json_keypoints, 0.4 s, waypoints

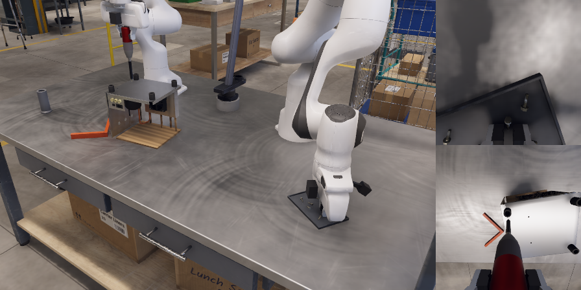R 365 -182 1116, -1 -1 -100, 0 100 -1, 34. L 453 620 776, 0 1 -100, 82 57 1, 9. Camera 1266 853 1408, -71 -51 -48, -58 81 0
{"right": {"points": [365.5, -181.4, 1236.0, 364.6, -209.4, 1116.2, 364.5, -155.3, 1115.8]}, "left": {"points": [452.3, 619.0, 896.2, 464.7, 628.1, 776.3, 440.9, 611.7, 776.0]}}

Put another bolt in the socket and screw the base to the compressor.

{"right": {"points": [366.9, -181.6, 1235.2, 366.0, -192.7, 1115.3, 366.0, -172.3, 1115.1]}, "left": {"points": [452.2, 618.9, 895.4, 464.8, 628.1, 775.5, 440.6, 611.4, 775.3]}}
